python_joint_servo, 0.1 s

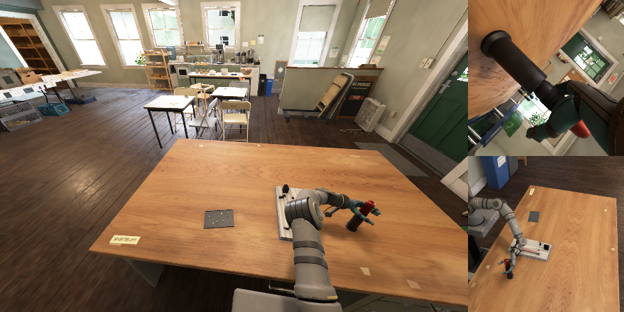R joints -6 73 -43 69 -53 56 36, 478 -368 128, -70 -71 -12, 71 -70 -7, 62, tips 13 2 104, 18 77 105, 4 76 105. Torso joints 506. Base. Camera 27 170 733, 80 11 -59, 13 -99 0
arm.servo_j([-0.102, 1.266, -0.746, 1.203, -0.931, 0.976, 0.622])
arm.gripper.move(0.062)
arm.move_thumb(0.013, 0.002, 0.104)
arm.move_index(0.018, 0.077, 0.105)
arm.move_middle(0.004, 0.076, 0.105)
torso.move(0.506)
base.move(0.000, 0.000, 0.000)

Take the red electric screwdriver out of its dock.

arm.servo_j([-0.096, 1.262, -0.758, 1.232, -0.943, 0.947, 0.641])
arm.gripper.move(0.061)
